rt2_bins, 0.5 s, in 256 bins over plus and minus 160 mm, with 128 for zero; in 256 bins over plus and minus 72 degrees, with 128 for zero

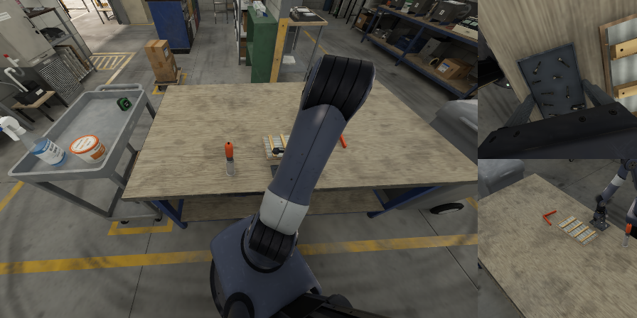R 294 -277 20, 0 1 -100, 93 -38 0, 96. Base. Camera 8 121 688, 55 -25 -80, -42 -91 0

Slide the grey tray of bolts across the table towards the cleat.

0 108 76 128 128 128 128 70 128 128 128
